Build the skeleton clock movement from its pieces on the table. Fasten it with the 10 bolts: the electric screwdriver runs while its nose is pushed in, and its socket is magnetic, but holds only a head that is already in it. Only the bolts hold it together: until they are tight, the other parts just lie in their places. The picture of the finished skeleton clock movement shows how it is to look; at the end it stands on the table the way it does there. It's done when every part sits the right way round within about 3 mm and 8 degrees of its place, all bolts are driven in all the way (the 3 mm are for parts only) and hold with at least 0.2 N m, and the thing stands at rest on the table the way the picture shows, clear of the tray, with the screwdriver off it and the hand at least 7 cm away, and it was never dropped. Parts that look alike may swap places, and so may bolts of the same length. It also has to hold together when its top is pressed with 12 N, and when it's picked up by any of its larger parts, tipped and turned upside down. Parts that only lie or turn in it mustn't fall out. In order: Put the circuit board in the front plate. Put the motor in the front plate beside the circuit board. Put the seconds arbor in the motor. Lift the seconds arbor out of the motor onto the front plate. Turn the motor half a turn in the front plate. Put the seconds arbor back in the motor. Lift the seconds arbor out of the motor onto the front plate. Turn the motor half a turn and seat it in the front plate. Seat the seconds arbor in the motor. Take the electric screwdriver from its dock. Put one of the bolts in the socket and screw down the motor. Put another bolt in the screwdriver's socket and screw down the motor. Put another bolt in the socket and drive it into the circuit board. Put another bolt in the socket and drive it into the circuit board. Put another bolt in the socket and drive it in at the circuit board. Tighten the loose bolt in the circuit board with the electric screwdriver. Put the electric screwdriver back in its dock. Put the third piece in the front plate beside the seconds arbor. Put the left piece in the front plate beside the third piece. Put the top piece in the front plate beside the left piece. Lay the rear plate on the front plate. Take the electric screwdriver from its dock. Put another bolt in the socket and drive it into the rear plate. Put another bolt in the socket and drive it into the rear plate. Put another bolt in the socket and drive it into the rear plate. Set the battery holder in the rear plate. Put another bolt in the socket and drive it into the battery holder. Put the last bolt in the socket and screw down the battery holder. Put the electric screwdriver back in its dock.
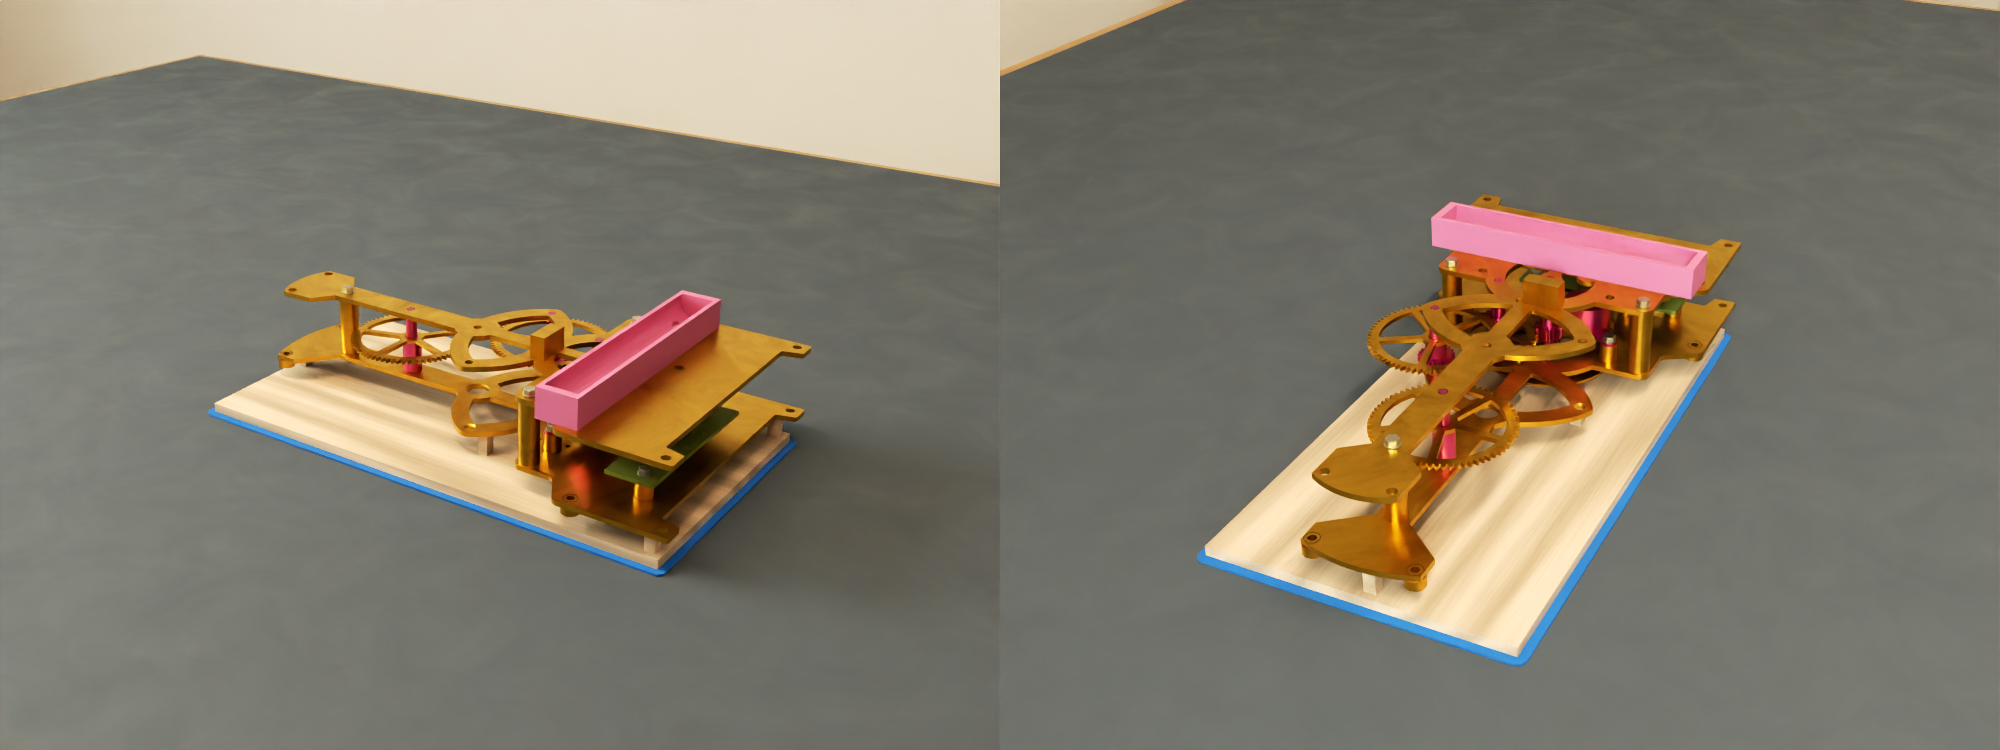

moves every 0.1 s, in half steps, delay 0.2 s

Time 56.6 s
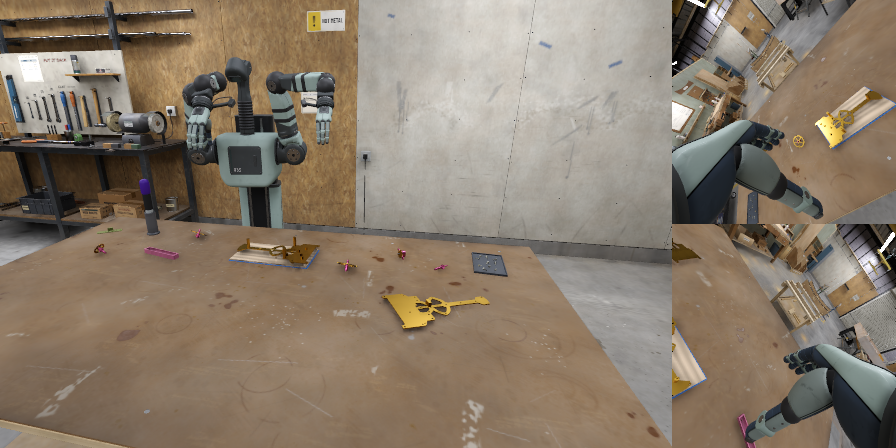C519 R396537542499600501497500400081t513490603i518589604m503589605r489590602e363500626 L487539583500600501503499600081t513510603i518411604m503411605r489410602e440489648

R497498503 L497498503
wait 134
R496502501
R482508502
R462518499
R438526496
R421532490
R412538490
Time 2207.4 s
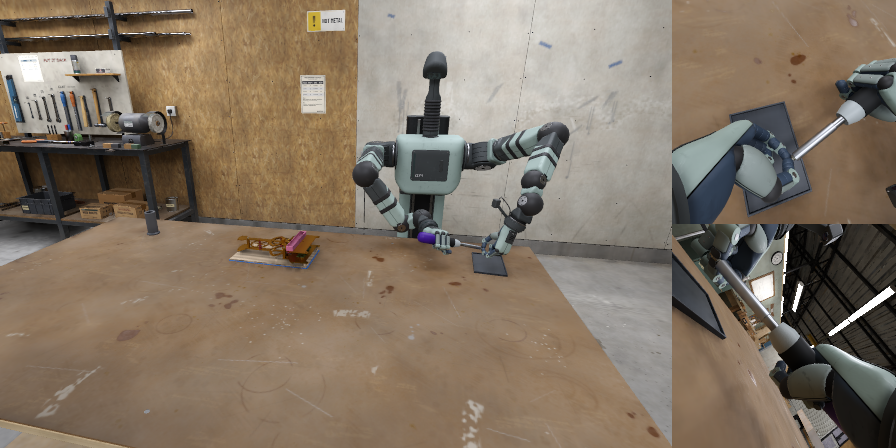C519 R584620509495569428525431432000t529553587i517531559m504530558r492527553e526565563 L619619522452558566511430570000t515467590i516457592m506463553r491463547e679533558

R502496507
R502496510 L497496503
hold
R502500507
R500502506
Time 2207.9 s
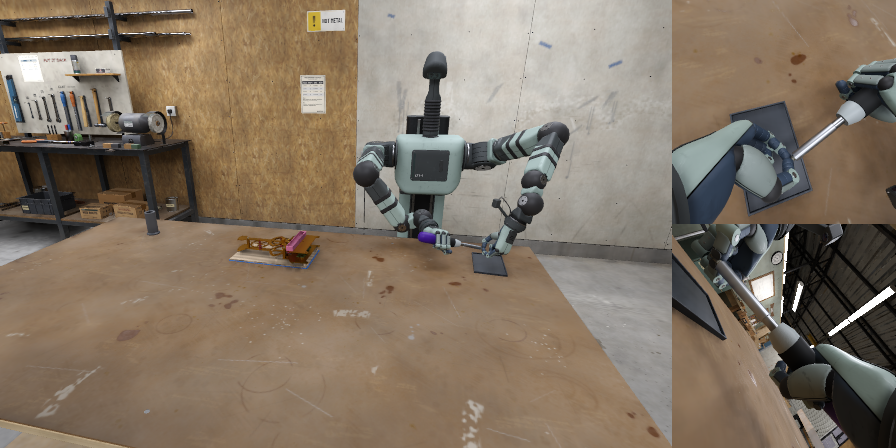C519 R584619510495569428525431432000t529553587i516530559m504530558r492527553e526565563 L619619522452558566511430570000t515467590i516457592m506463553r491463547e679533559

R500502506m501508490r500509492
R499502504
R500500503
R500498503
R500496503
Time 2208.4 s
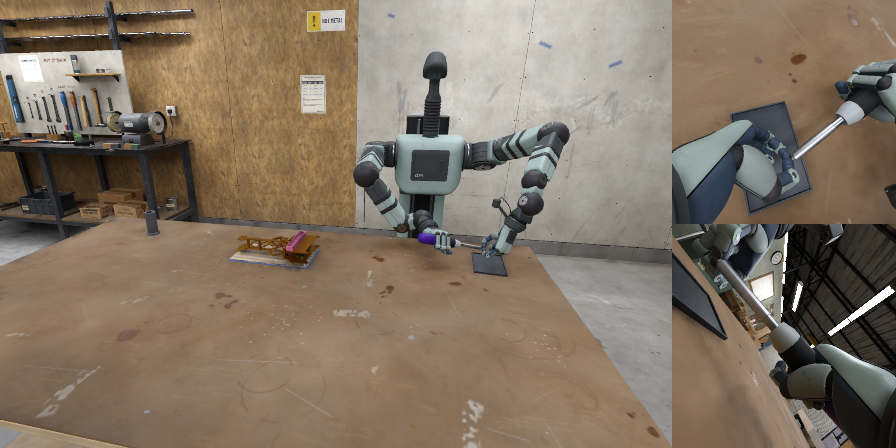C519 R584620509496569428524431432000t529553587i516530559m505530558r493527553e526566563 L619619522452558566511430570000t515467590i516457592m506463553r491463547e679533559

R500496503
R500496503m500508490
R500494506r499509493
R500494508500500500500
R500496508
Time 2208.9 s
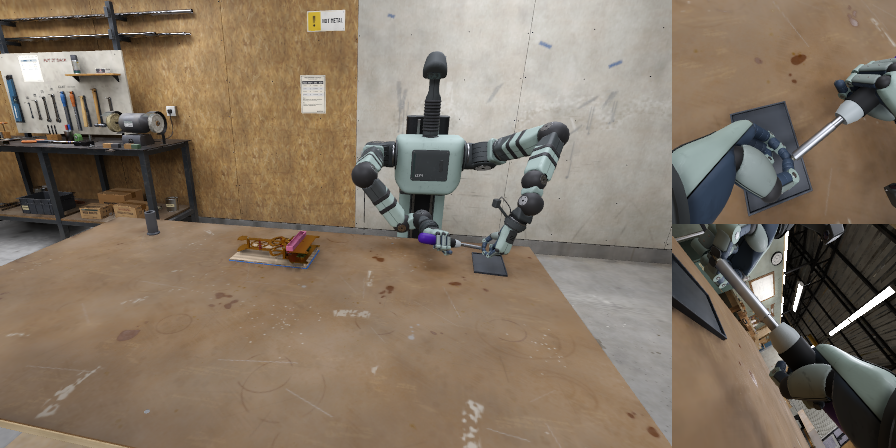C519 R584619509496569428525431432000t529553587i516530559m505530558r492527553e525566564 L619619522452558566511430570000t515467590i516457592m506463553r491463547e679533559

R500498508e506506500
R500500508 Le496504496
R499502507
hold
R499496504i502508488
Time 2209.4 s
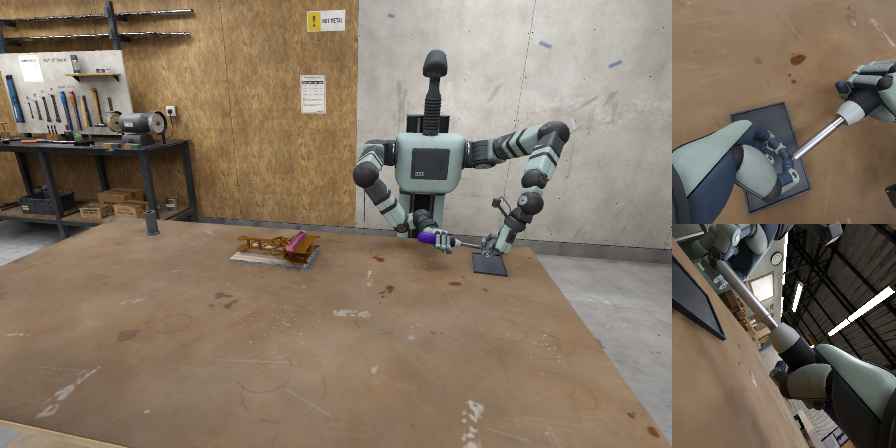C519 R584620510496569428525431432000t529553587i516530559m505530558r492527553e525567564 L619620522452558566511430570000t515467590i516457592m506463553r491463547e679533558

R500500506 L499498501
R500500503
R500498503
R501496504
hold
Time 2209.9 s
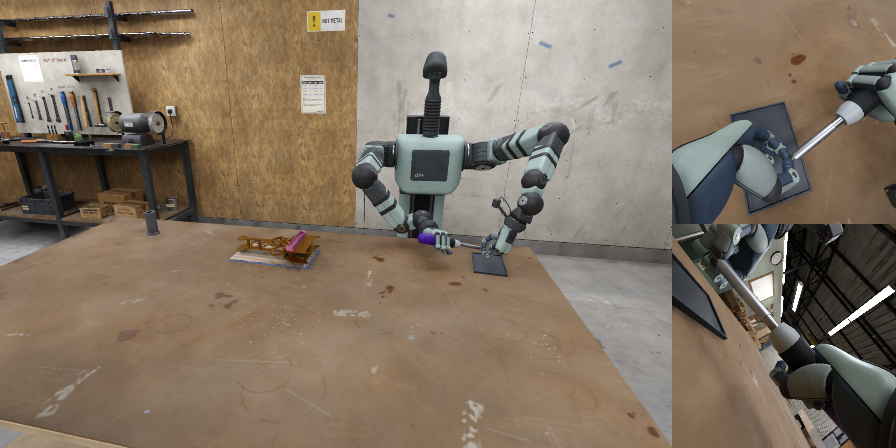C519 R584620509496569428524431432000t529553587i517530559m505530558r492527553e525567564 L619619522452558566511430570000t515467590i516457592m506463553r491463547e679533558

hold
hold
R500498506m500508490
hold
hold
hold
Ri501508489
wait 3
R502500507504502501500
R502504510520504502500
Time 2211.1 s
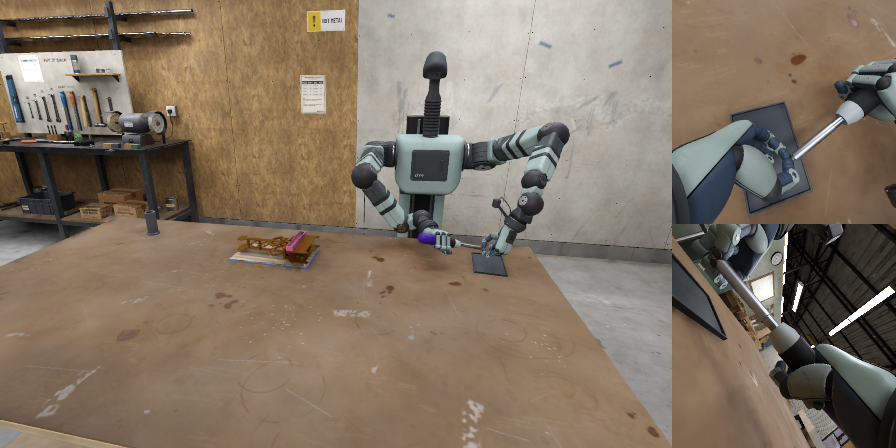C519 R584620509496569428525431432000t529553587i517531559m505530558r492527553e524567564 L619619522452558566511430570000t515467590i516457592m506463553r491463547e679533558

R502504513530506504500
R497500514530506504500
R499502516528506502500
R499502516530506504500
R499498513528506505500
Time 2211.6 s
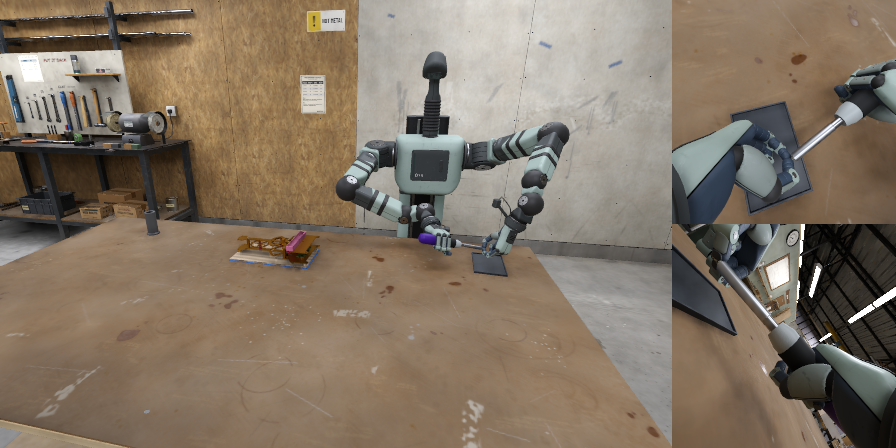C519 R584622512492584446522448417000t529553587i517531559m504530558r492527553e509586574 L619619522452558566511430570000t514467590i516457592m506463553r491463547e679533559

R499498516528508505500
R500500514533508504500
R500504511527506501500
R500502508513504501500
R500496506i502507488
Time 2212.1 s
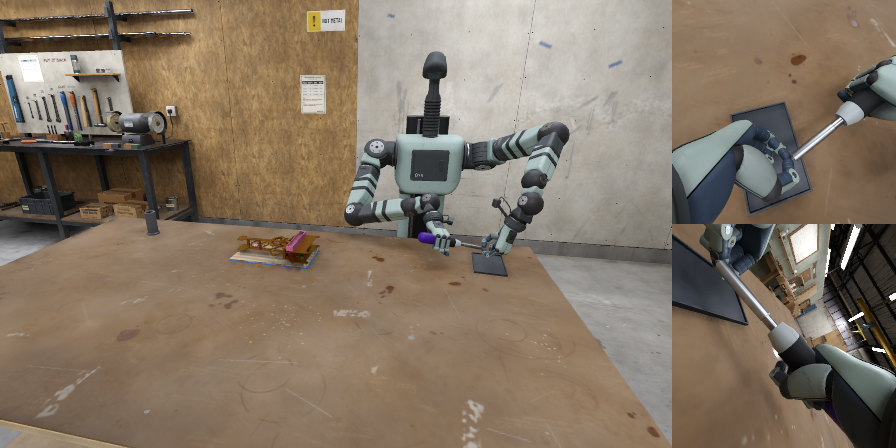C519 R583623515487595471517473405000t529553587i517531559m504530558r492527553e522613588 L619619522452558566511430571000t515467590i516457592m506463553r491463547e679533558

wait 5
Ri501507488
hold
hold
hold
R501496504507500501500r500509493
R503498511518504501500
